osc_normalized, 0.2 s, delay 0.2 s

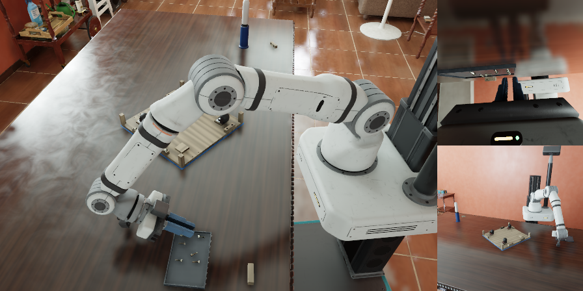R 510 154 32, -85 17 -50, -19 -98 0, 10. Base. Camera 486 645 776, -7 -73 -68, -99 10 0

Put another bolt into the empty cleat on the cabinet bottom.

[-0.025, 0.006, -0.010, 0.000, 0.001, 0.019, 0.82, 0.000, 0.000, 0.000]
